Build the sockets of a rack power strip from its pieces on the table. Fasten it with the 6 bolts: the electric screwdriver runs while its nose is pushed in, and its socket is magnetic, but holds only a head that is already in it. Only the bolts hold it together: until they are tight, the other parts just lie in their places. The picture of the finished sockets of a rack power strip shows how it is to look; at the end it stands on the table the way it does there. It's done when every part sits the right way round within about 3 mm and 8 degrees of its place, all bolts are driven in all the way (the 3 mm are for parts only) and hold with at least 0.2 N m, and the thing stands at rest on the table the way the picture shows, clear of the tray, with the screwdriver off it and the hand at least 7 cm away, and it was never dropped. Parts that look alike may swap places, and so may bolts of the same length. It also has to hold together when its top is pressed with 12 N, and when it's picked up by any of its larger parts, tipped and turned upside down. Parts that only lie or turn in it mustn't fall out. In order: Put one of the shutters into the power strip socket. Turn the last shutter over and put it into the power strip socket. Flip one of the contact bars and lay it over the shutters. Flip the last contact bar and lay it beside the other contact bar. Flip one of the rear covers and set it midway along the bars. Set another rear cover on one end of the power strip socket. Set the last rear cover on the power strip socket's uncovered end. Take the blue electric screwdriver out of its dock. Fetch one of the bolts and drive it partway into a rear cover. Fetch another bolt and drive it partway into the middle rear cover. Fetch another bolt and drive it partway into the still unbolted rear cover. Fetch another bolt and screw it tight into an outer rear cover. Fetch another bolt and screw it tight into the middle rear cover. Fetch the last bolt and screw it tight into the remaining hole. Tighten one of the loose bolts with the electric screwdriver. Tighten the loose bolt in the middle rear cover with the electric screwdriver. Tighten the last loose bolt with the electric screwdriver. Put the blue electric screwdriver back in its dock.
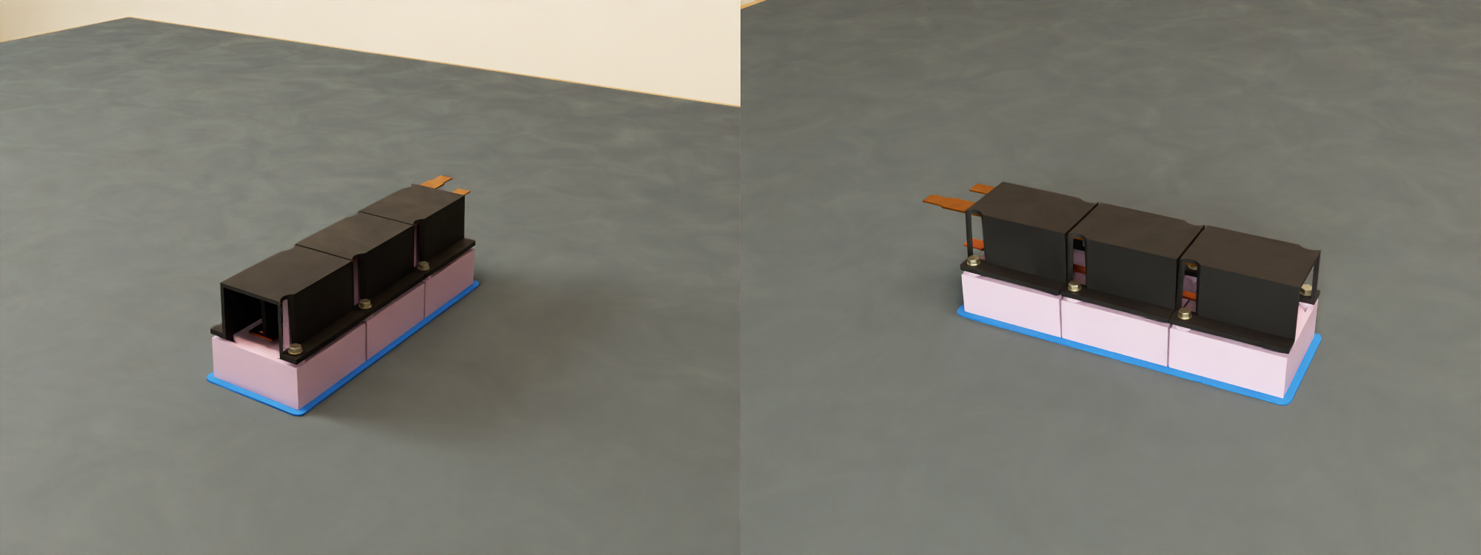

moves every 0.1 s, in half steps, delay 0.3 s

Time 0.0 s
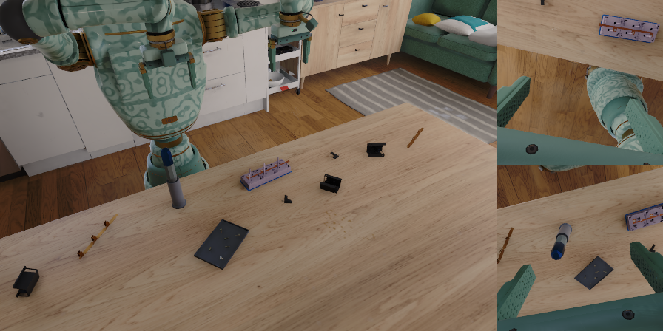C539 R441598456500600500589499545110e371544441 L527603505500600500410500455110e539577569

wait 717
R500502500 L500502500
Re500492500 Le498490506
Le496482508
Re500482500 Le496476510
Re500484500 Le496478510
Le496476510
R498500500e500484500 L498500500e496478508
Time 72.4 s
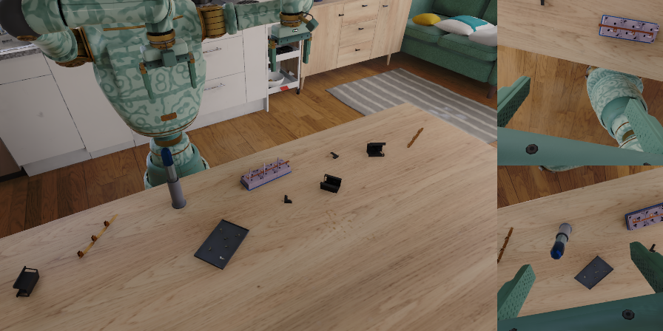C539 R441598456500600500589500545110e371542442 L527603505500600500410500455110e539575570

L498496502
R498498502e500488500 L498496502e498484506
R500498502
hold
hold
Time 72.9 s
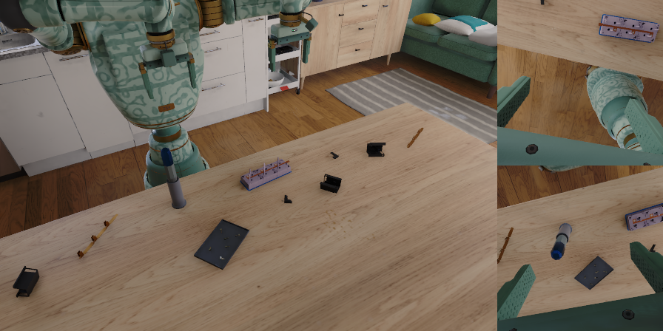C539 R441598456500600500589500545110e371538442 L527603506500600501410500455110e538569572

hold
R498498500
hold
hold
hold
hold
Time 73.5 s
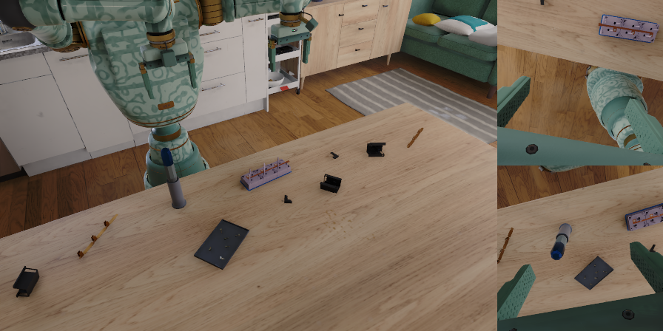C539 R441598456500600500589500545110e371537442 L527603505500600500410500455110e538568572

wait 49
B503500500
B507500500
B512500500
B516500500
B520500500
B523500500
B525500500
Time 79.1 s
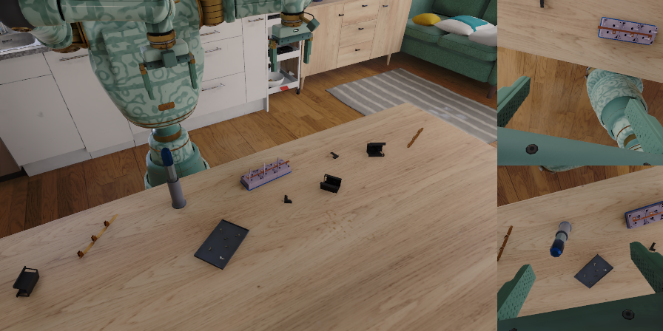C539 R442598454500600500589500545110e372537439 L528603503500600500410500455110e539568570

B525500500
B525500500
B523500500
B521500500
B518500500
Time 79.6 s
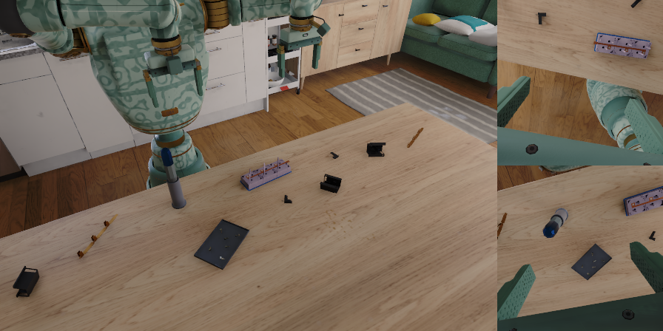C539 R448598442500600500589500545110e378537428 L534603492500600500410500455110e544568559

B513500500
B508500500
L498498504
hold
hold
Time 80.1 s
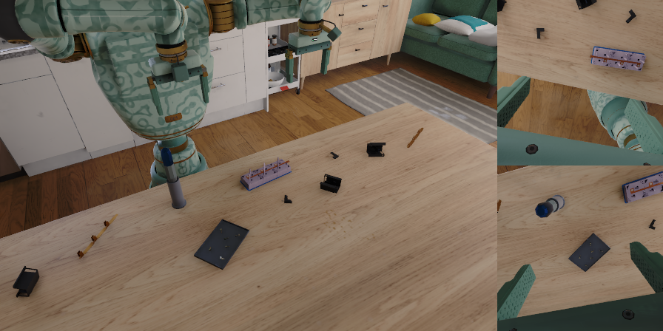C539 R452598433500600501589500545110e382537419 L539603482500600501410500455110e549568550

hold
hold
hold
hold
hold
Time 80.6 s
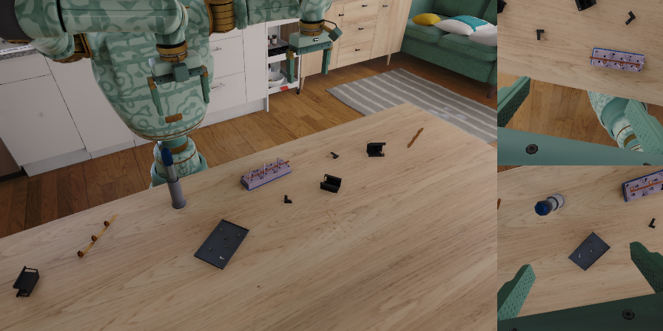C539 R453598433500600500589500545110e383537418 L539603482500600500410500455110e549568549

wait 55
R500498502
R504496506504502496500
R512490514510508490500e492500498
R520482522518514484500e488498498
R529470529524520479500e484498496
R539458537531526473500e480500494
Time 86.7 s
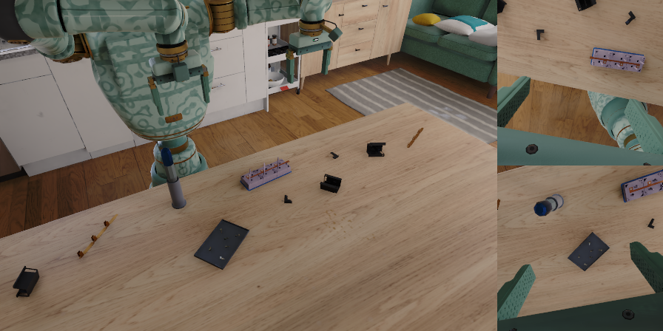C539 R453598433501600501590498544110e383537418 L539603482500600500410500455110e549568549

R547442543541532467500e474500495
R555422545551538463500e468502493
R559396541559544461500e464502493
R561370533569550458500e460502493
R556344521579554458500e458506493
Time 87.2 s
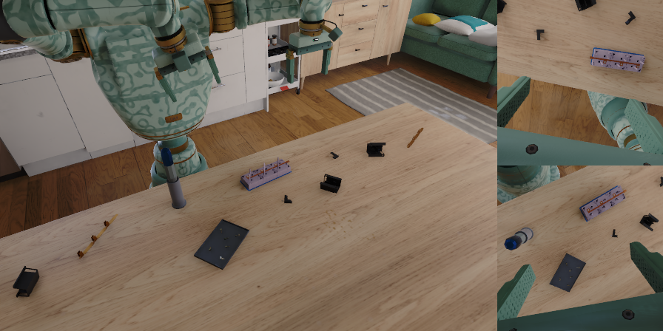C539 R462588442525594523593470521110e378537417 L539603482500600500410500455110e549568549

R548322501589556458500e456506493
R535306477597554460500e454506493
R517296450603552460500e454508495
R496298424609550462500
R474310399611546463500e452512497
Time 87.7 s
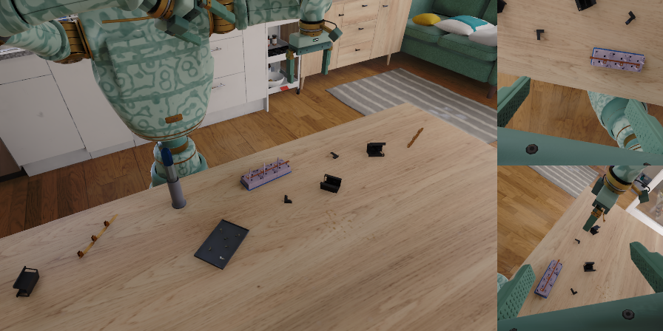C539 R478552449571550550570449450110e368537416 L539603482500600500410500455110e549568549

R455328381611540465500
R437352373609534466500
R427380372603528466500
R423410374595524468500
R421436382587520470500e468510503
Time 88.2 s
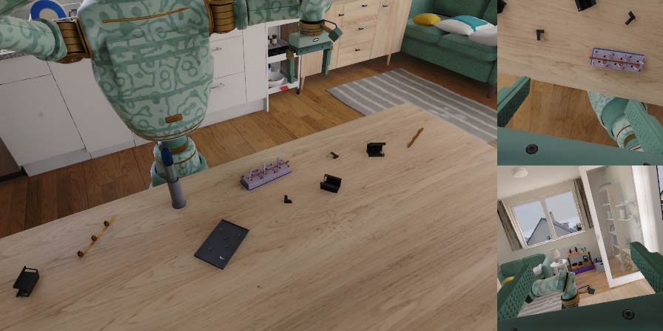C539 R475501427595481525528513405110e356537416 L539603482500600500410500455110e549568549

R424456398577516474500
R432474416566514479500e476508501
R442484433554512481500
R455494451542508485500
R471500467528504489500
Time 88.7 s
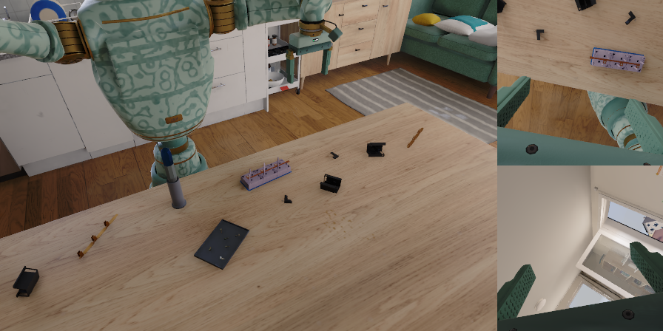C539 R456478395586455476524577441110e346539417 L539603482500600500410500455110e549568549

R486498482514504494500
hold
hold
R498498502500500500500
R498500500
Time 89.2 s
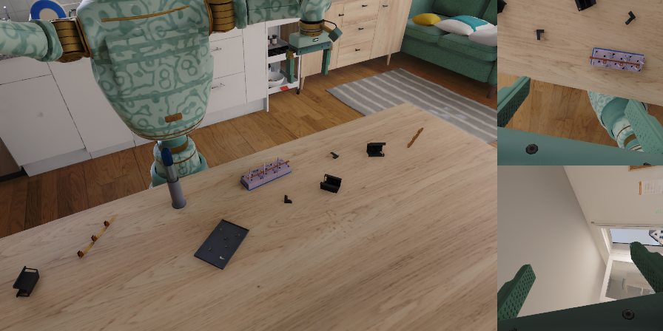C539 R445477383579457456531589468110e343540417 L539603482500600500410500455110e549567549

hold
hold
hold
hold
hold
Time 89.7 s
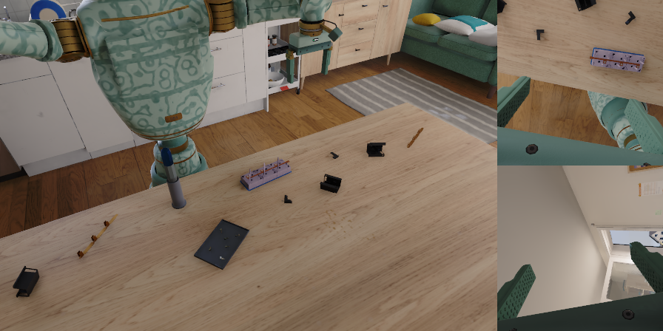C539 R445477383578457455531590468110e343541417 L539603482500600500410500455110e549567549

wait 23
R502510496508498500500
R504534484522496498500
R507566470542494497500
R513602460562492497500
R515636456580492494500e500548484
R513674460596492496500
R505702470606498500500e492562488
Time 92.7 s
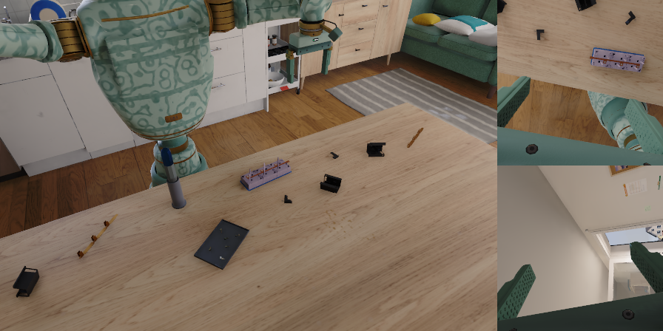C539 R447487378579466449533594490110e343543416 L539603482500600500410500455110e549567549

R486726478616510503500e488566490
R462738493622522511500e482560496
R438740513620530519500e474552503
R411720534611538526500e468542509
R383696545597544536500e462534513
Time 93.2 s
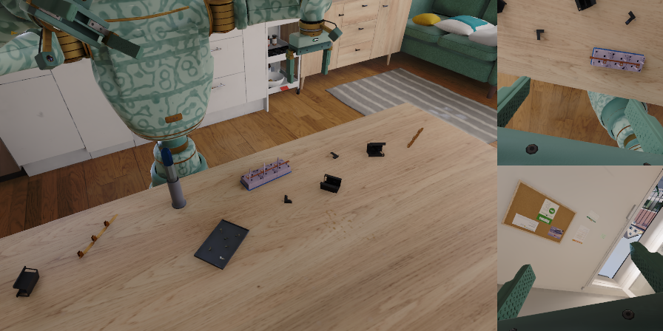C539 R446540369578521441537560571110e341558412 L539603482500600500410500455110e549568549

R367660549583546542500e460522517
R363630553571544544500e462516517
R367602557559540543500e464512519
R377578557549534541500e468510517
R393556552539528537500e472506515
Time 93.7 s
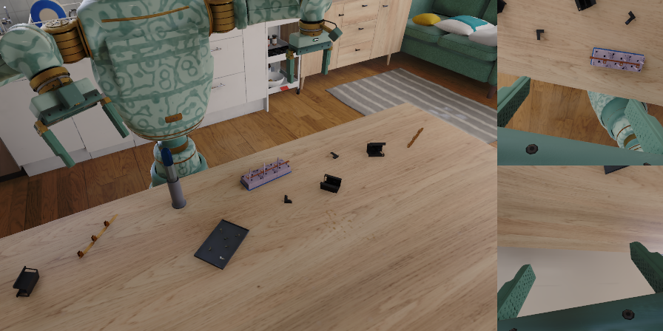C539 R418593379543584467562499579110e331570415 L539603482500600500410500455110e549568549

R413540542531522531500
R431526532523516525500e484502510
R451514523514510520500
R470508515508504512500
hold
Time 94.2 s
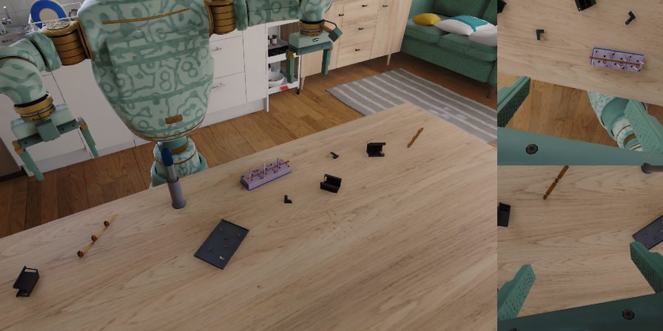C539 R392610392510599493581496559110e321573420 L539603482500600500410500455110e549568549

hold
hold
hold
hold
hold
